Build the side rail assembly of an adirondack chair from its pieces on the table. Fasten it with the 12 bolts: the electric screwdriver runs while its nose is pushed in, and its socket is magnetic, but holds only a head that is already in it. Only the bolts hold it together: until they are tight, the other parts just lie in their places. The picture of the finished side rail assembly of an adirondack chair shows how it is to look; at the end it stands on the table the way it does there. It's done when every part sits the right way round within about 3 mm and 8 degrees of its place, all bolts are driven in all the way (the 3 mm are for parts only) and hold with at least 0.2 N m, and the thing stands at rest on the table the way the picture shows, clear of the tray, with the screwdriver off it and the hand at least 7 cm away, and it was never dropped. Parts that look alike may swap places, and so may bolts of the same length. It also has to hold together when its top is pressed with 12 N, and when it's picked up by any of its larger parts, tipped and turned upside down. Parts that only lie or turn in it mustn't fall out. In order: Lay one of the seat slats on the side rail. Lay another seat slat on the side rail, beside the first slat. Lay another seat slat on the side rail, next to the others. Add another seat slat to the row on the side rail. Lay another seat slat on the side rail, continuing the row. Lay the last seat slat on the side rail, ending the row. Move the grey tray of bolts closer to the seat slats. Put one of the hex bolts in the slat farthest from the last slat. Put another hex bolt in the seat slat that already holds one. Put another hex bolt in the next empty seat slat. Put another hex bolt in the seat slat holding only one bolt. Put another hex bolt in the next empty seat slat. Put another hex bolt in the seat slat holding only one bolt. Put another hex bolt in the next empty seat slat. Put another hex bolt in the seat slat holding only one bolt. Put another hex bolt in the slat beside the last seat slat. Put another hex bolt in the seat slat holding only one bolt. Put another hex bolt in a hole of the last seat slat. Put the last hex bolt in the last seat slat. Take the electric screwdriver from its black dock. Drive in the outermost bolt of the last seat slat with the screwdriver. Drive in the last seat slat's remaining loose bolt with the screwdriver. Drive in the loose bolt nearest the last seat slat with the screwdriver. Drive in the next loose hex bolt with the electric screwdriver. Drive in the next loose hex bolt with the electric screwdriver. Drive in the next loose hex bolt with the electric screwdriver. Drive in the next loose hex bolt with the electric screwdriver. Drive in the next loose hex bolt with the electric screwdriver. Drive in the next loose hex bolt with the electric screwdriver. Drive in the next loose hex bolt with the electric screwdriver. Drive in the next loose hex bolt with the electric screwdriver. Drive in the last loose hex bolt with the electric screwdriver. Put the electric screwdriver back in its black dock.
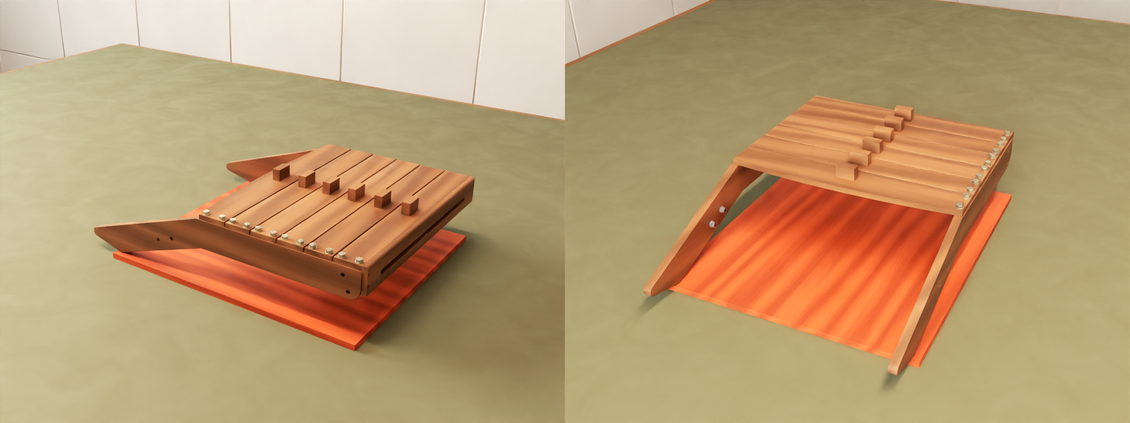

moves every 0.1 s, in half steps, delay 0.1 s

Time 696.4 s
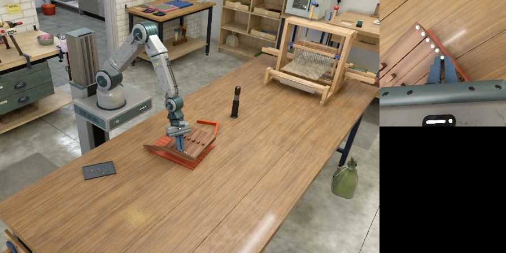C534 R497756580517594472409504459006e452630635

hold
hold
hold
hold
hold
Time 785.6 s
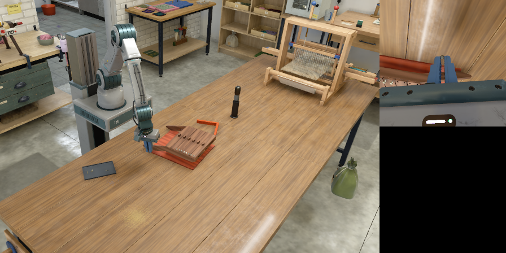C534 R461756579507600507402505519006e432627618

R549488513477468506500
R551486513478468504500
R549484513476466502500
R551484513476466502500
R551484513476466500500
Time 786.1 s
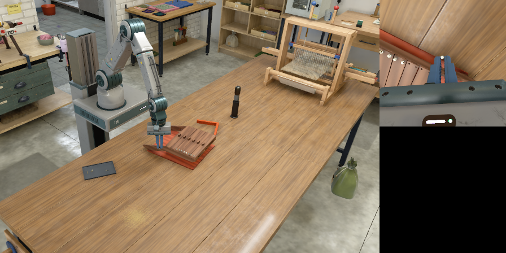C534 R474753582504599488401503490006e440624630

R553486513476468498500
R549486513478470498500
R545490511480472496500
R539496508484476496500
R531506507486480497500
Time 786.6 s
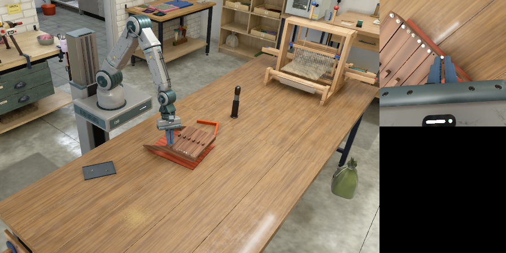C534 R485750585512595473407501464006e445623640

R521514506490486497500
R512522505
R502520500
hold
R500502500500498500500
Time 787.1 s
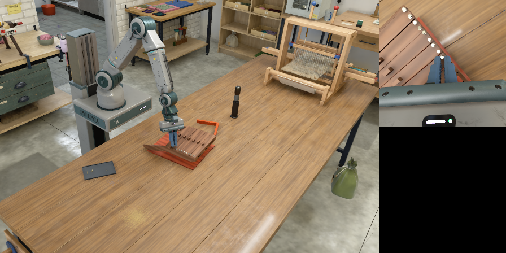C534 R488754586515594469409501459006e449626641

hold
R500500500500500500500
hold
hold
hold
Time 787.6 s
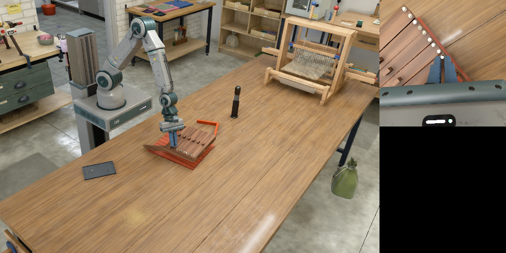C534 R488754586515594469409501458006e449626641

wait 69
R500502498
hold
R500504498
R500506500
R500506500
R498506500
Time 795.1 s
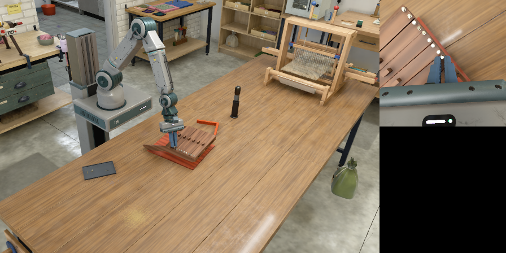C534 R488755586515594469409501458006e450626640

hold
hold
hold
hold
hold
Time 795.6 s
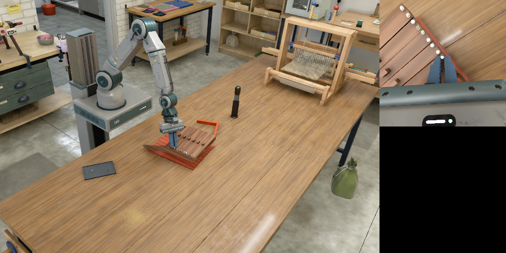C534 R488755586515594469409501458006e450627640

hold
hold
hold
hold
hold
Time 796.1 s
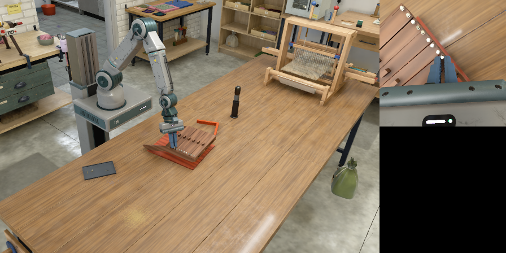C534 R488755586515594469409501458006e450627640

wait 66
R500502500
R500504500500500500515
R500504500500500500505
hold
R500494502
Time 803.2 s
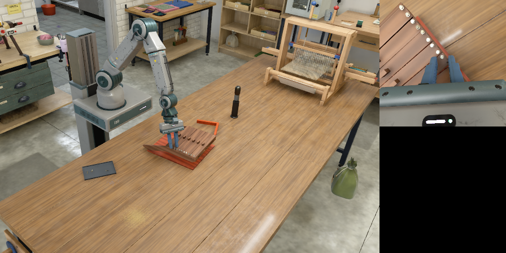C534 R488756586515594469409500458011e450627640

R498486504
R495482506504506502500
R489480505510512505500
R478480502514520505504
R462478496518524506500
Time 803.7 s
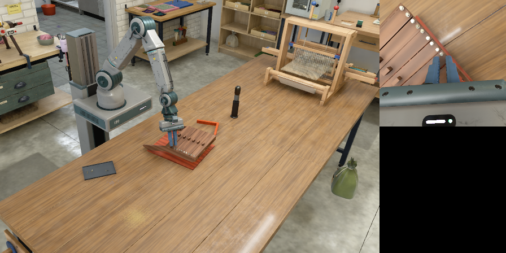C534 R487753587512595471408500462011e448625641

R445478490521528506497
R435478483524530504500
R431480483524532504500
R433480485524532502500
R435484485524532502500
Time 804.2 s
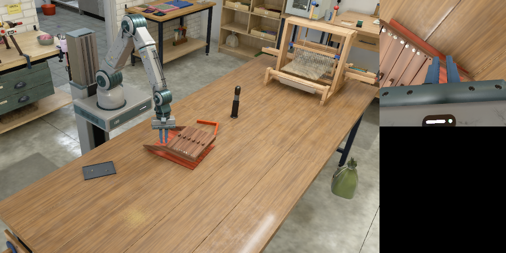C534 R474747584503599487401501485012e438621635

R435486485524532500500
R439490484524532500500e463500464
R441492484524532498500
R443496484524530496500
R445498486525530494500
